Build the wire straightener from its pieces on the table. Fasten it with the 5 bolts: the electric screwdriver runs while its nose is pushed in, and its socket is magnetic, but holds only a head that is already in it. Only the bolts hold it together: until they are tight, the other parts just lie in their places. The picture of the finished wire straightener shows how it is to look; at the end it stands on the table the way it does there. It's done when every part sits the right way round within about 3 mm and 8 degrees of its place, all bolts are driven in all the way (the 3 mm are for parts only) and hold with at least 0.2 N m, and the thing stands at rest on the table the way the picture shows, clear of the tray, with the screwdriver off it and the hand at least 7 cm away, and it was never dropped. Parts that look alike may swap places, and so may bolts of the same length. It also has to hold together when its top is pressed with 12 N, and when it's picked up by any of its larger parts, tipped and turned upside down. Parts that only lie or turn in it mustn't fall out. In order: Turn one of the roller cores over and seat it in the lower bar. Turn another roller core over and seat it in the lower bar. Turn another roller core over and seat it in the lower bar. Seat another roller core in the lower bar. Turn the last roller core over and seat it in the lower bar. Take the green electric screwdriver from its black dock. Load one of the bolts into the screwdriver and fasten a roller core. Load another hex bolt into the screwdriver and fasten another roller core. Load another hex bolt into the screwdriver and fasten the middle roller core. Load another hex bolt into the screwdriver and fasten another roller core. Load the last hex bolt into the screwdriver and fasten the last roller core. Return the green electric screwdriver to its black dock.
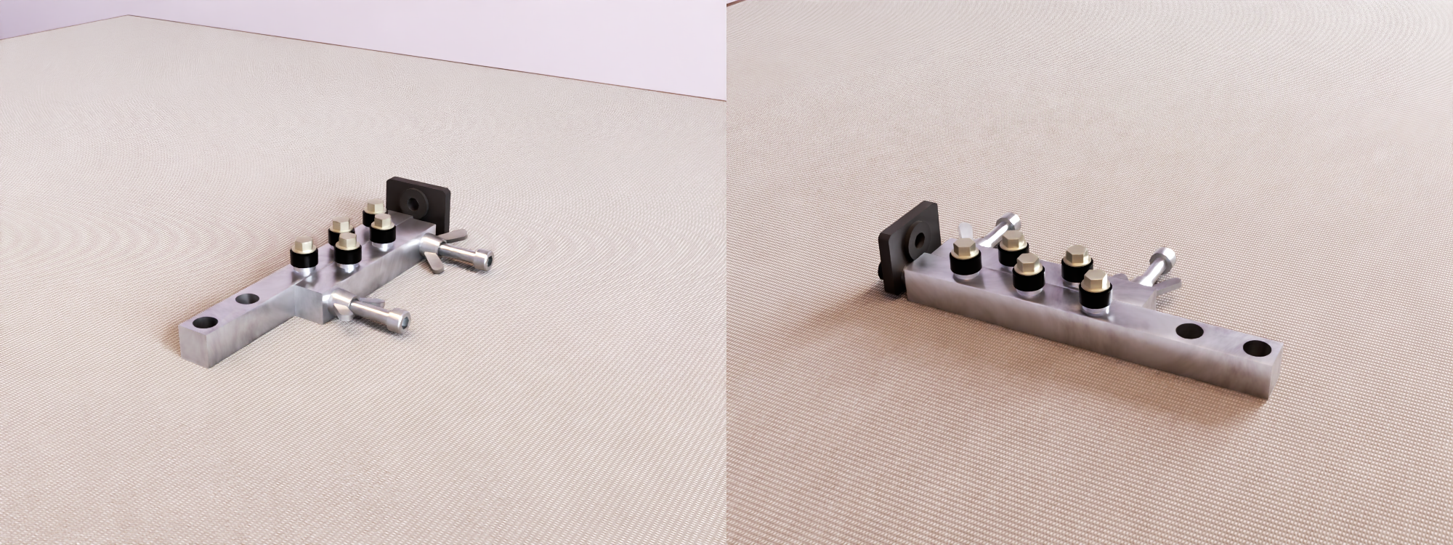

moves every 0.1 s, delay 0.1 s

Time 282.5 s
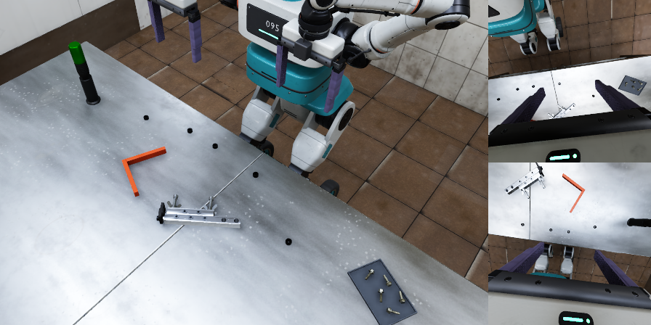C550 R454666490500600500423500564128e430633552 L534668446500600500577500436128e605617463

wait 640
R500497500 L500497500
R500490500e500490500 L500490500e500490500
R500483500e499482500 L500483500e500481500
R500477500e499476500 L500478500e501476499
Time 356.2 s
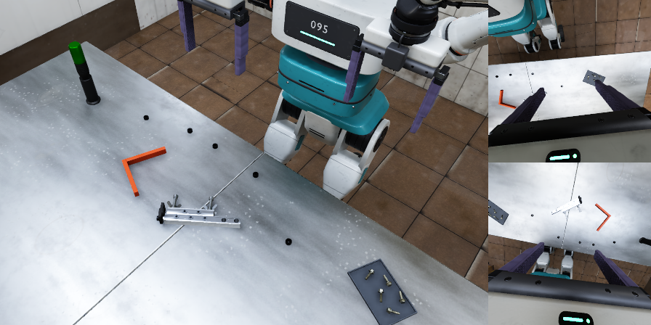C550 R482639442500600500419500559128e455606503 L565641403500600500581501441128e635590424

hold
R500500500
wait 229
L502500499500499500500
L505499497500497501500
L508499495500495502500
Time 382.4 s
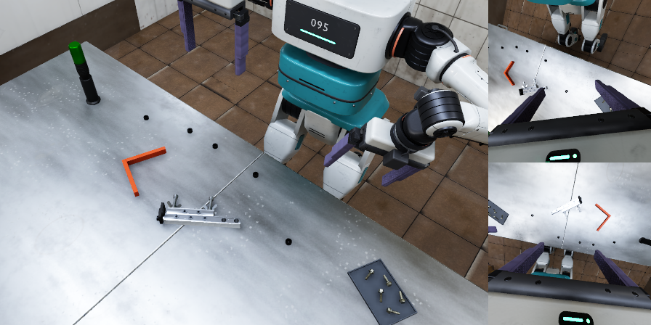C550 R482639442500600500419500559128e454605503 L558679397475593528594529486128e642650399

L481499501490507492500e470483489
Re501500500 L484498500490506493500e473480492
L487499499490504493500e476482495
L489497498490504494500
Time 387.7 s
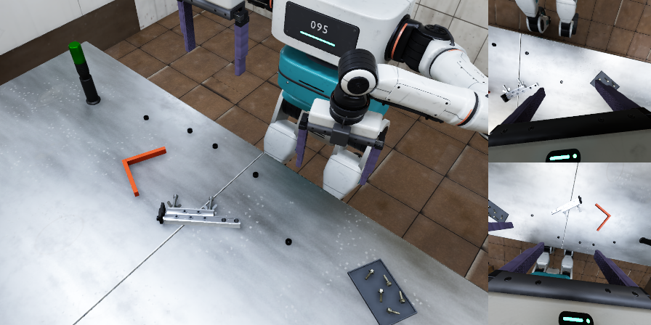C550 R482640442500600500419500559128e455606503 L546679396500600503595501469128e618633393

L488530496514485501460
L486536495518482502460
L485539496520480502460
L484539497520479502460
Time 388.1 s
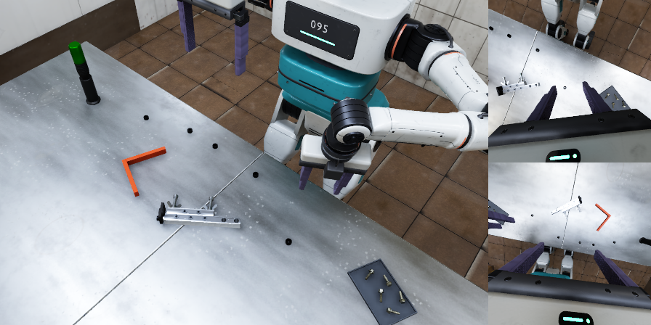C550 R482640442500600500419500559128e455606503 L540692394495597525599507493055e617638392

L482539499519479502500
L482539498519479502500
L483539496519479503500
L485538495518480503500
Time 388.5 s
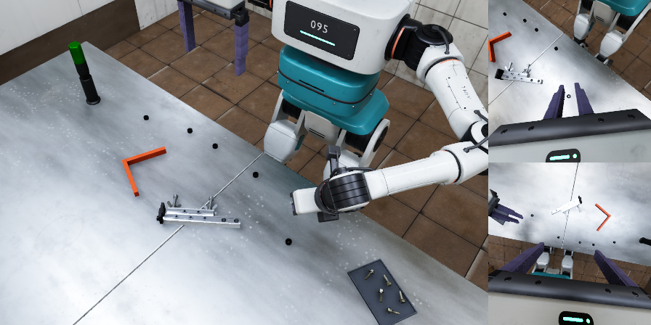C550 R482639442500600500419500559128e455606503 L534707394483587547597507523025e615650391

L487537495516483502500
L489535495512488501500
L492532496507492501500
L495525498
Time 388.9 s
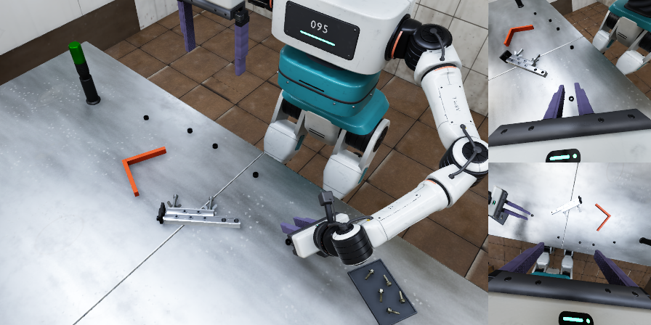C550 R482639442500600500419500559128e455606503 L528724391467572561588500547025e612663392

L498517499500499500500
L499509499
hold
hold
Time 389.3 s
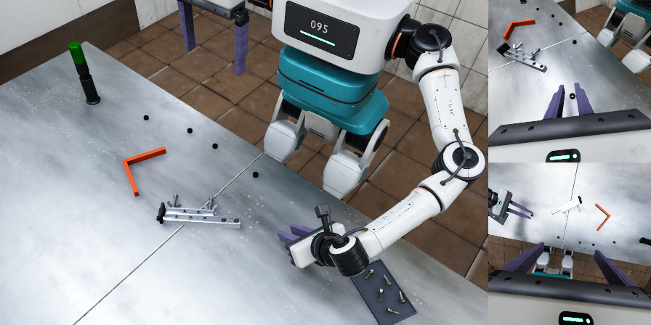C550 R482639442500600500419500559128e455606503 L526732391465571561586499550025e609667393

hold
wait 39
L501504500
L502508500
L503511500
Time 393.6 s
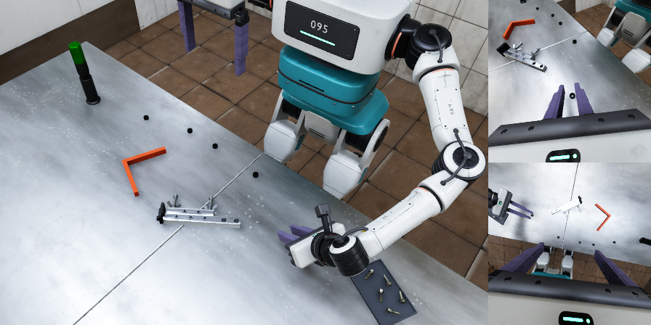C550 R482639442500600500419500559128e455606503 L527732391465571561586500550025e609667393

L503513500
L502512500
L501509500
L500506500
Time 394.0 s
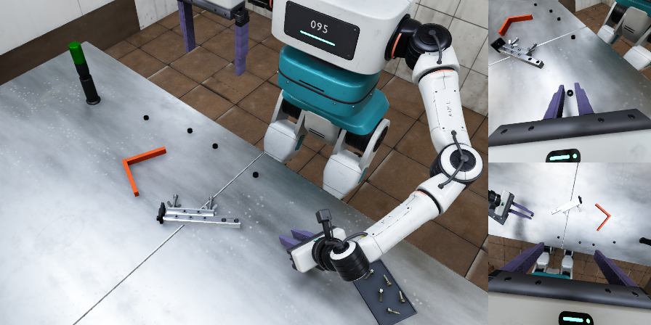C550 R482639442500600500419500559128e455606503 L528737391465571561586499550025e609670394

hold
hold
L500500500500499500486
hold
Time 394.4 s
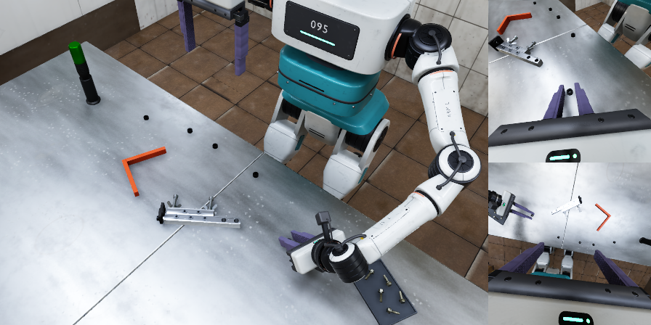C550 R482639442500600500419500559128e455606503 L528739391465571561586499550025e609670394

hold
hold
hold
hold
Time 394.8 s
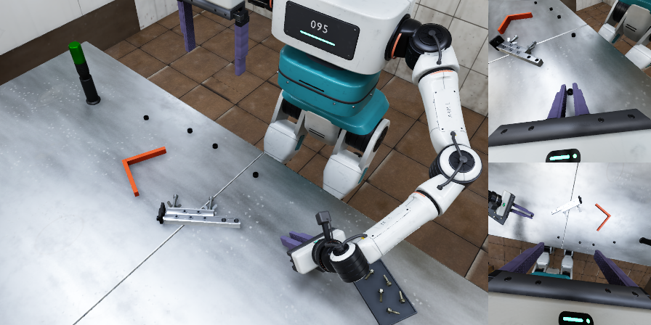C550 R482639442500600500419500559128e455606503 L528739391464571561586499551016e609670394

L500499500500500500494
hold
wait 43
R500501499500501499460 L500499500
R501505497500504498460e499500502 L500494500
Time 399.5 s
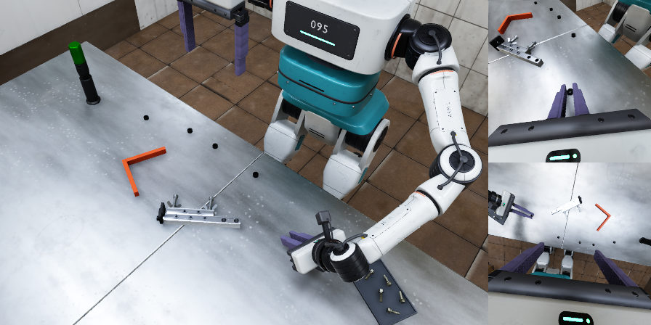C550 R482639442500600500419500559128e455606503 L528739391464571561586499551016e609670394

R501510493499508495460 L500487500501500500500
R502513490497514491500 L497480501504497500500
R502515488497520488460 L494476501507493499500
R503515487496524486460 L492474501513489498500
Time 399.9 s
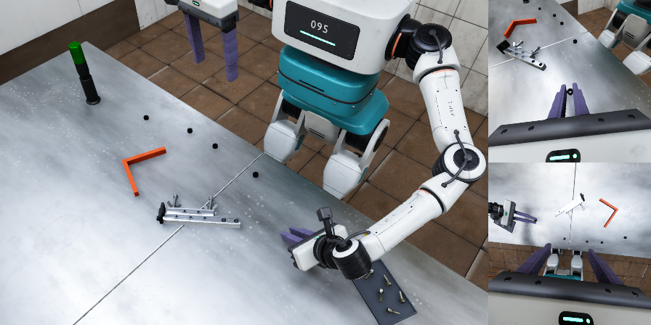C550 R483644438510599497431509572083e453608504 L527732391463569562584497554016e610668393

R504514486496525484460 L491474502518485497500
R503514486496526484471e484515517 L488475502521483496500
R503514486496526484500 L486475502523483495500
R503513486495526484500 L483476502525484494500
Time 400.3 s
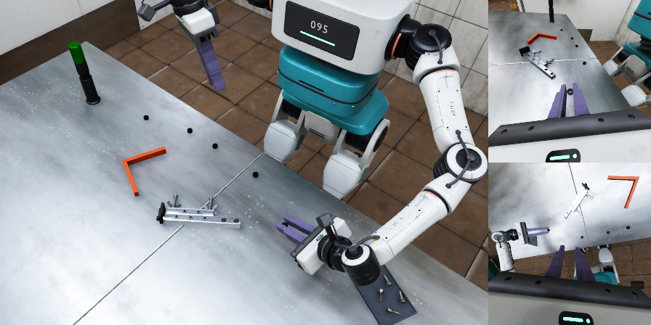C550 R484651432529594483468526591026e446615509 L522721392451553569569476568016e611669393

R502514485495526483500 L481477500525485494500e490504501
R501513485496527484500 L480478500526487494500
R501513486496527484500 L479479500526487493500
R500513486496526484500 L479480500526488492500
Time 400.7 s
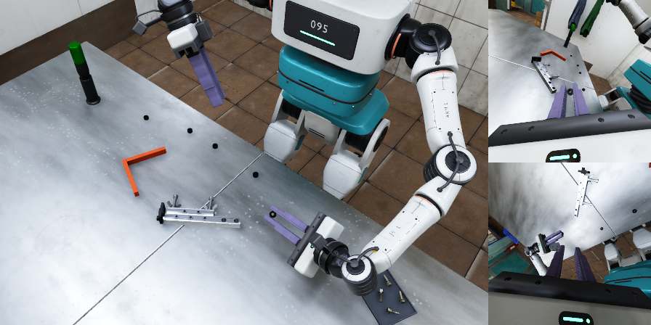C550 R485656426540584463514534593026e439623518 L514711392439530574551443565016e607671394

R499513485496526484500 L479481499527490492500
R499513484495526484500e494510521 L478481499527491493500
R499513484495526484500 L479481498527492492500
R498511485496527484500 L480481498528493492500
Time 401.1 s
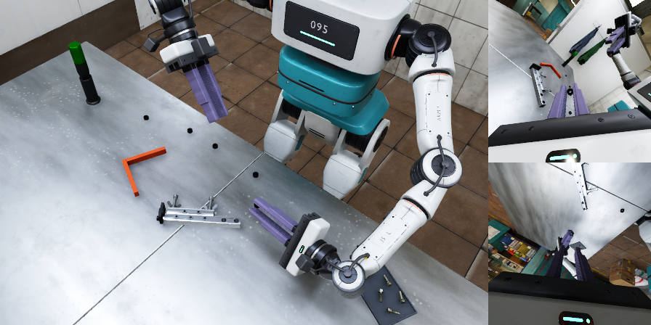C550 R485663419540571442556531577026e435629527 L505702391431508572534415541016e601675395

R498512484496527484500 L479480499528494492500
R498511484496525484500 L481481499527495493500
R498511486496524485500 L482482499526496493500
R497512486496524486500 L482483499527497493500
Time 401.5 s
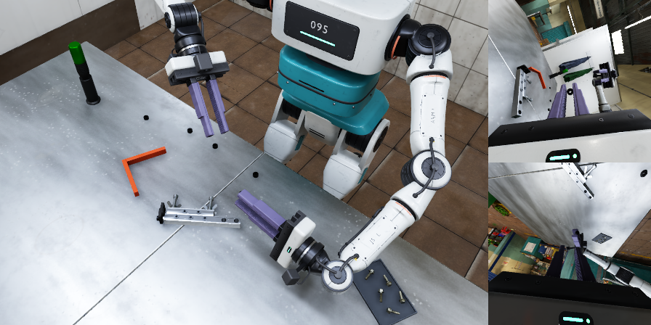C550 R484668412529558424587517547026e434630532 L496694391425487565520402504016e598679397

R498511486496522486500 L481482500528498493500e498505503
R499510485497517489500 L481482501527499494500
R499510485498512493500 L482481503524500494500
R500509486499506496500 L485481507518500496500
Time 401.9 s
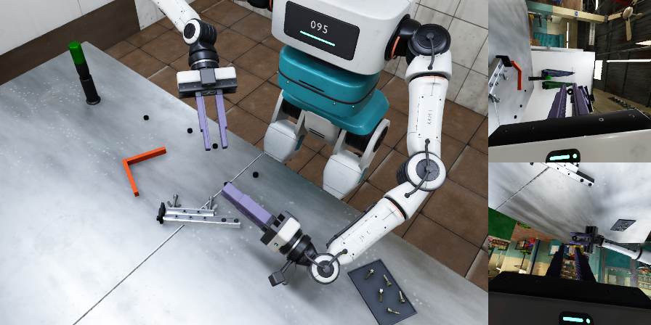C550 R484673406516551415598502520026e434632528 L488685391422470554511407465016e596681399

R500507488 L488482511512500498500
R500504493 L492487512506500499500
L496491512
L499495508
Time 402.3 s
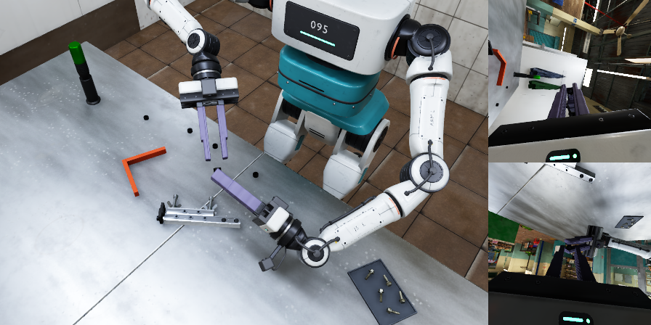C550 R484675402515550415599500517026e435636523 L483679396421464550508414450016e599682399

hold
L500500500500500500500
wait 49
R500501498
R501502494
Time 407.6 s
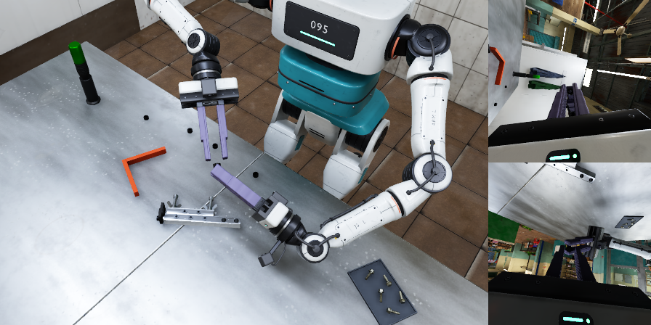C550 R484675402514550414599500517026e435636523 L483678397421465550508413451016e600682399

R501504491
R501504491e502499491
R500503494
hold
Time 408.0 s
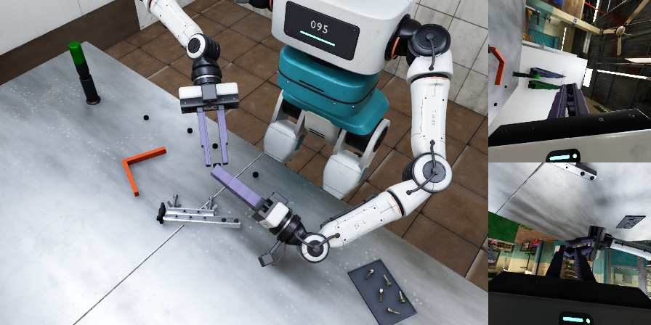C550 R484677399515550415599500517026e435636520 L483678397421465549508413450016e600682399

hold
R500500500500501500486
hold
hold
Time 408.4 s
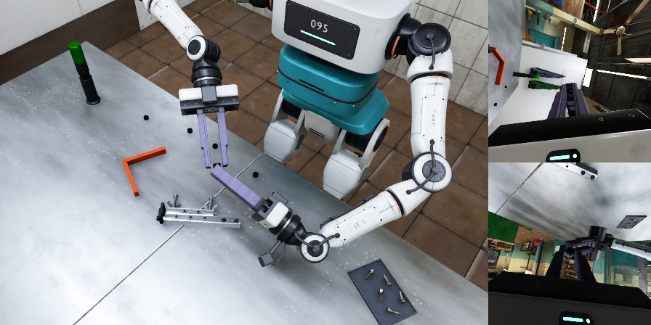C550 R484677398514550414599500516026e435636519 L483678397421465550508413450016e600682399

hold
hold
hold
hold
R500500500500499500494
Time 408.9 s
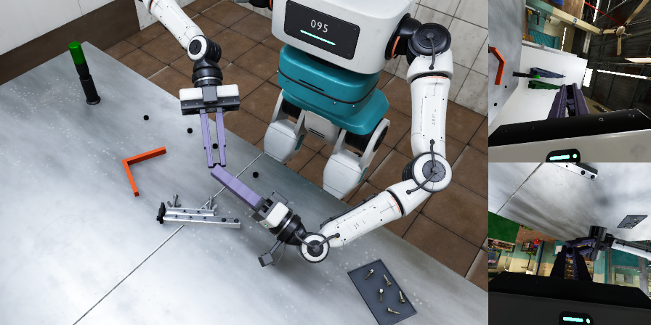C550 R485677398514550414599500516016e435636519 L483678397421465550508413451016e600682399

hold
hold
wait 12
L500500500500500500514
L500500500500500500510
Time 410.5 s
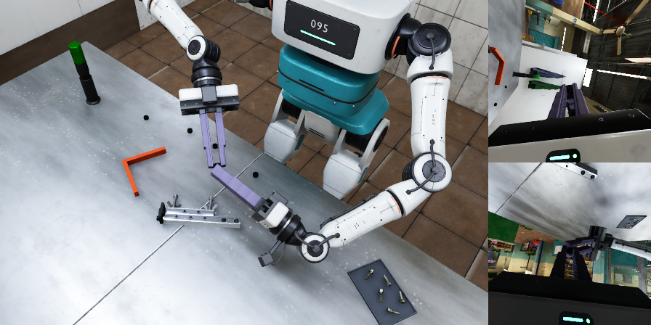C550 R484677398514550414599500517015e435636519 L483678397421464549508413451016e600682399

hold
hold
R500500501 L501501500
R499498504 L504502498
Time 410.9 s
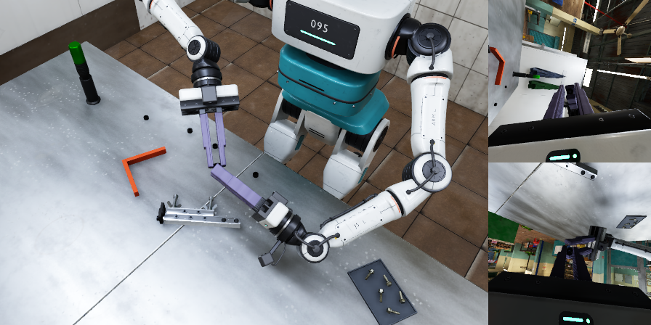C550 R485677398515550414599500517015e435636519 L483678397421464549508413451026e600682399

R498496508 L507504495
R496502509502501500500 L513506490
R492512508504501501500 L520508486
R487525505510502501500 L526508482
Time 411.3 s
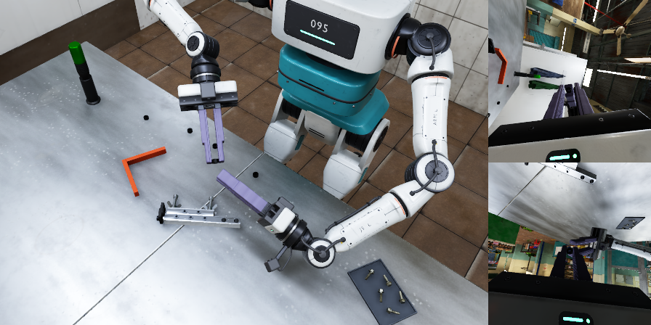C550 R483677401514551415599500516015e435636522 L486679395421464549508413451026e601682399

R484535502516503501500e506488487 L529506479
R484539501522504501500 L529505479
R484539502527505502500 L528504481
R484538504529505502500 L522503486e507495498
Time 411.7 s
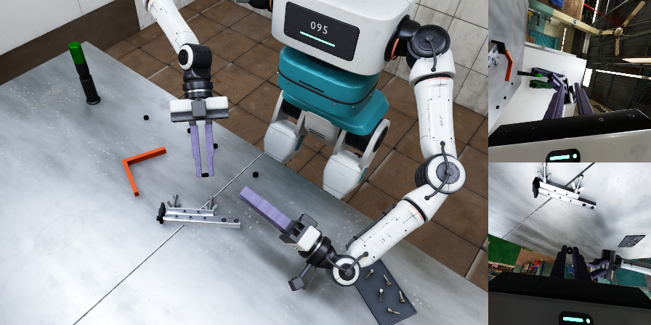C550 R476693402509572431599498510015e437632517 L500683385421465549508413451026e607683398

R485539504529505502500 L513503491
R486539504528505501500 L506501496
R487537504528506502500
R487536504526505502500
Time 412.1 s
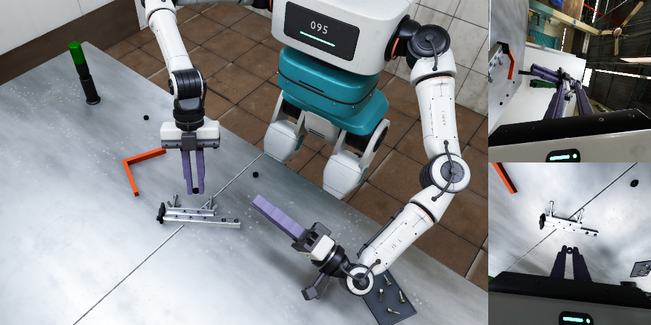C550 R469710404503595468600497502015e445632499 L505684382421465549508413451026e609681398

R488536503522504502500
R490535503515503502500
R492533502509502502500
R495525501504502501500
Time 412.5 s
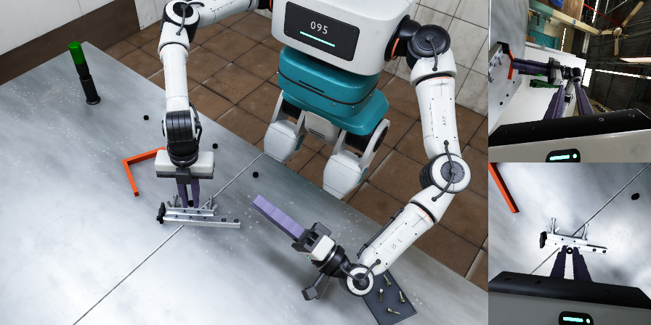C550 R465726405500600498600500497015e459641481 L505684382421464549508413451026e609681398

R498517500
R498508500
hold
hold
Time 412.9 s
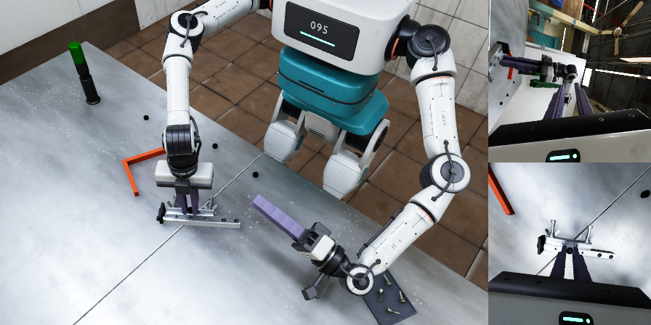C550 R464732406500600500600500495015e461647478 L505684382421464549508413451026e609681398

hold
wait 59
R500501499
R500501496
R501503494
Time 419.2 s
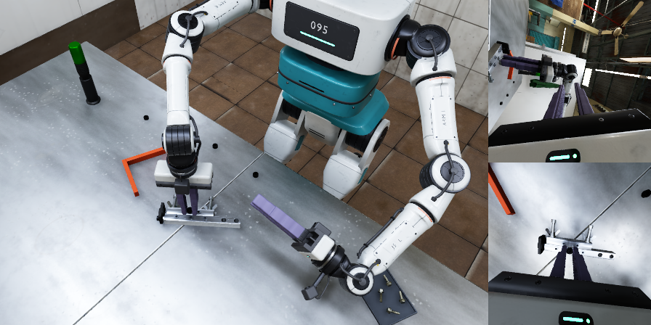C550 R464732405500600500600500495015e461647478 L505684382421464549508413451026e609681398

R501505494
R500506496
R500506498
R500505499
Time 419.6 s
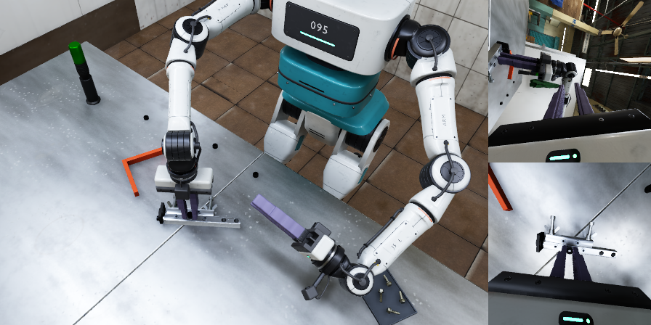C550 R464734403500600500600500495015e464649476 L505684382421464549508413451026e609681398

hold
R500501500500500500514
R500500500500500500510
hold
hold
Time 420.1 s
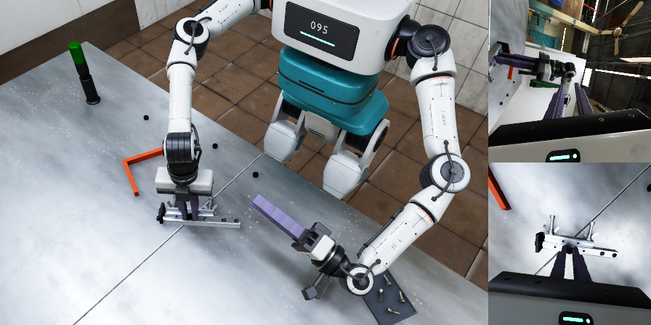C550 R464735403500600500600500495015e465650476 L505684382421464549508413451026e609681398

hold
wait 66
R500499500
R500493500
R499487503
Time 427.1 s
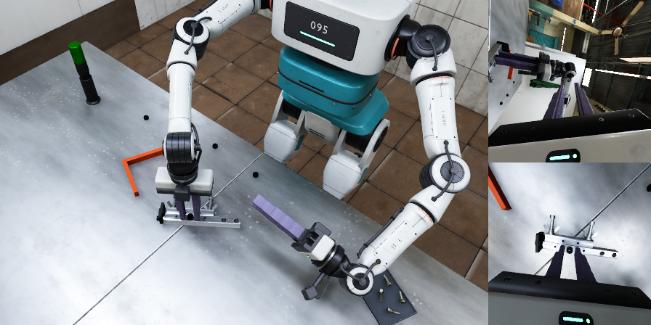C550 R464735403500600500600500495025e465650476 L505684382421464549508413451026e609681398

R495482512498499500500
R490480522496498499500
R483485533494497499500
R479493540492496499500
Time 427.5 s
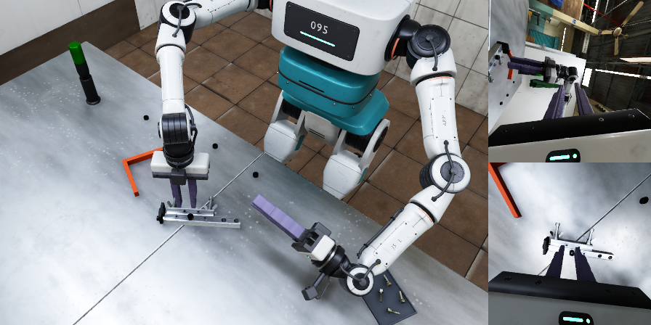C550 R461727410500600495600500497025e456643483 L505684382421464549508413451026e609681398

R479498544491495498500e461488560
R479499544490494497500
R481499544490494497500
R481499545490495498500
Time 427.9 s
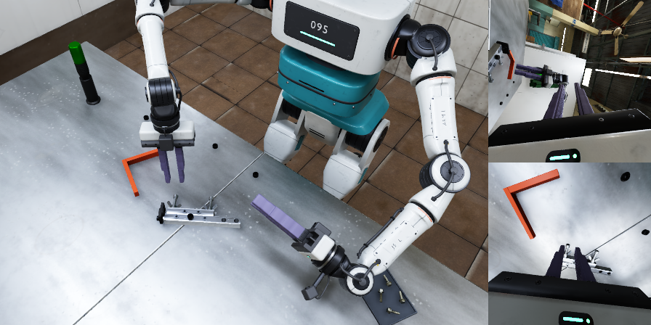C550 R451726429503598480600498505025e439638509 L505684382421464549508413451026e609681398

R481498543489495498500
R481498542489494498500
R479499543490494498500
R478500544490495497500
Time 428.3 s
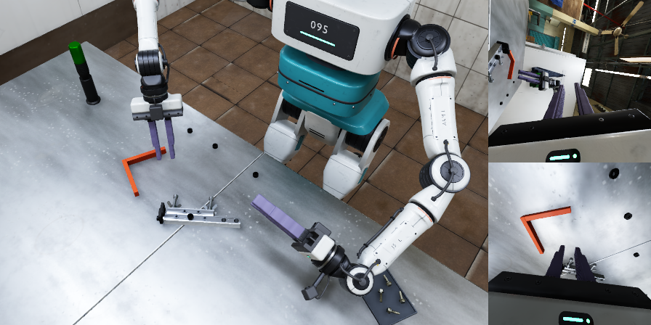C550 R443725448508593464599497514025e432641540 L505684382421464550508413451026e609681398

R478501544490495497500
R478500544490494498500
R479499544489494498500
R480498544489495498500
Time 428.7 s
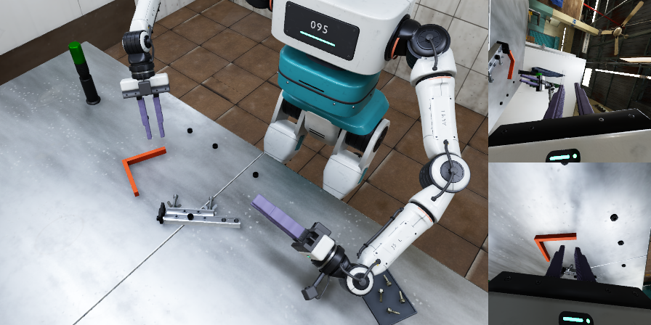C550 R433725467515586451597497523025e438647568 L505684382421464549508413451026e609681398

R480498544490495499500
R480499543490494499500
R480503543490494498500e519506524
R481507541491495499500
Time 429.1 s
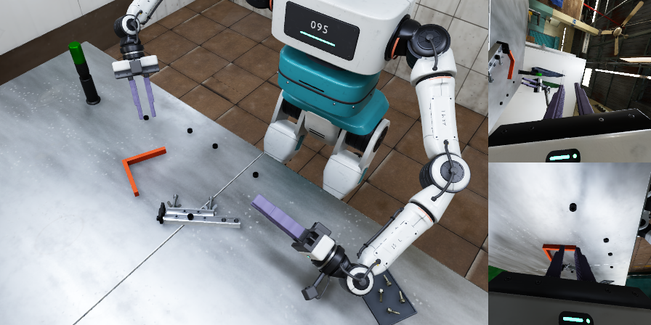C550 R424724487521576439595499530025e448650587 L505684382421464549508413451026e609681398

R485514533494496499500
R489519524497498500500
R494519513499499500500
R498514505
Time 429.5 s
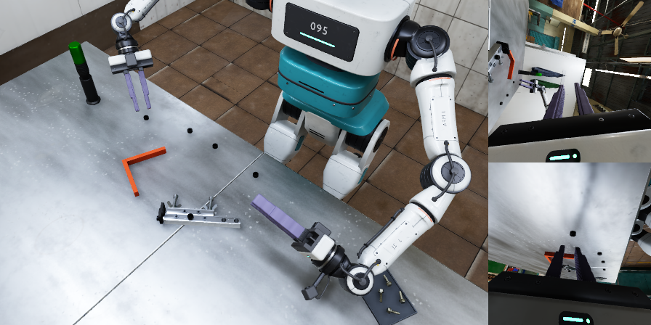C550 R418731500524571433594500535025e452652591 L505683382421464549508413451026e610682398

R499508501
hold
hold
hold
hold
